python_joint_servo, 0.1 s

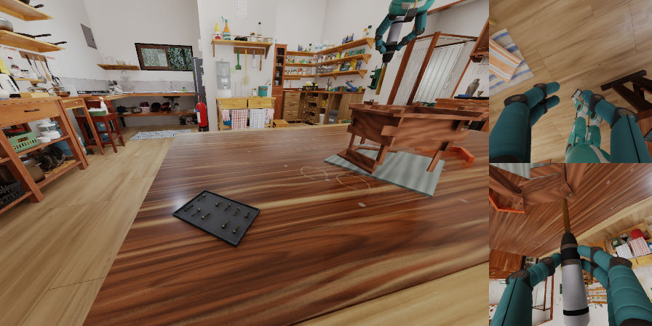R joints 94 133 -80 81 -98 64 139, 294 -835 352, 23 -62 -75, 95 32 3, 21, tips 0 -20 145, 12 18 146, -12 18 146. L joints 57 105 -21 89 105 -104 133, 419 524 291, 0 0 -100, 55 -83 0, 33, tips 0 26 146, 12 -24 147, -12 -24 146. Torso joints 426. Base. Head -44 25. Camera 168 -64 232, 65 -63 -42, -70 -72 0
right.servo_j([1.639, 2.328, -1.391, 1.421, -1.703, 1.119, 2.434])
right.gripper.move(0.021)
right.move_thumb(0.000, -0.020, 0.145)
right.move_index(0.012, 0.018, 0.146)
right.move_middle(-0.012, 0.018, 0.146)
left.servo_j([0.991, 1.840, -0.367, 1.546, 1.830, -1.813, 2.327])
left.gripper.move(0.033)
left.move_thumb(0.000, 0.026, 0.146)
left.move_index(0.012, -0.024, 0.147)
left.move_middle(-0.012, -0.024, 0.146)
torso.move(0.426)
base.move(0.000, 0.000, 0.000)
head.move(-0.769, 0.435)

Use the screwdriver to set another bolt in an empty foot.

right.servo_j([1.636, 2.314, -1.365, 1.388, -1.698, 1.139, 2.410])
right.gripper.move(0.007)
right.move_thumb(0.000, 0.006, 0.133)
right.move_index(0.012, -0.001, 0.139)
right.move_middle(-0.012, -0.004, 0.137)
left.servo_j([0.989, 1.842, -0.367, 1.545, 1.832, -1.811, 2.325])
